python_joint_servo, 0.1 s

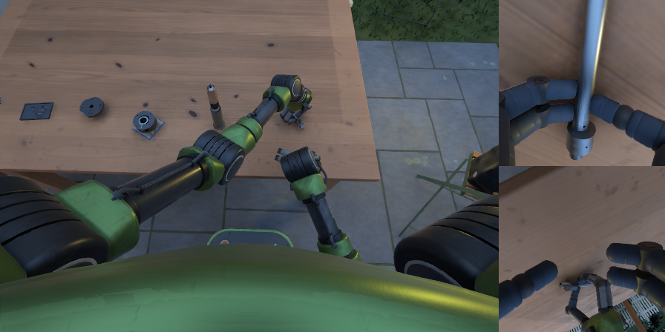R joints -26 -20 126 -31 -99 -46, 414 -129 72, 53 23 -82, 16 92 36, 40, tips 0 -29 129, 12 28 130, -12 28 131. L joints -32 38 43 26 -48 140, 616 -160 3, -2 -1 -100, 49 -87 0, 8, tips 0 14 128, 12 -11 130, -12 -12 130. Torso joints 605. Base. Camera 90 0 825, 36 1 -93, 3 -100 0
right.servo_j([-0.445, -0.342, 2.196, -0.539, -1.720, -0.808])
right.gripper.move(0.040)
right.move_thumb(0.000, -0.029, 0.129)
right.move_index(0.012, 0.028, 0.130)
right.move_middle(-0.012, 0.028, 0.131)
left.servo_j([-0.562, 0.671, 0.742, 0.445, -0.833, 2.444])
left.gripper.move(0.008)
left.move_thumb(0.000, 0.014, 0.128)
left.move_index(0.012, -0.011, 0.130)
left.move_middle(-0.012, -0.012, 0.130)
torso.move(0.605)
base.move(0.000, 0.000, 0.000)

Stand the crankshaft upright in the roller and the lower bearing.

left.servo_j([-0.562, 0.656, 0.846, 0.416, -0.912, 2.492])
left.gripper.move(0.000)
left.move_thumb(0.000, 0.004, 0.123)
left.move_index(0.012, -0.001, 0.125)
left.move_middle(-0.012, -0.002, 0.125)
